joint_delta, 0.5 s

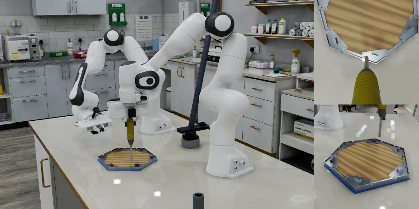R joints -57 37 47 141 49 60 26, 434 -233 100, -20 94 -26, 98 21 0, 9. L joints -7 -16 40 150 20 43 -82, 414 131 225, -2 -5 -100, -99 17 1, 34. Camera 1062 1659 707, -45 -86 -23, -89 46 -2

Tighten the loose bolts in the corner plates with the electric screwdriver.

R500500500500500500500501 L496499495499493502490494
